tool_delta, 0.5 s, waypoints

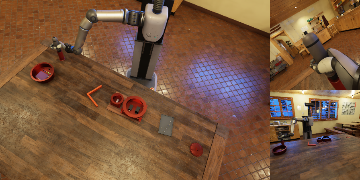R -543 1018 964, -92 13 -37, -37 2 93, 0, tips 13 38 102, 17 49 105, 3 47 103, -11 46 103. Base. Camera 1168, 9 85 52, 100 -10 0

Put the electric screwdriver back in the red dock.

R500500500500500500528t500482502i500512500m500510501r500511499 B500500500
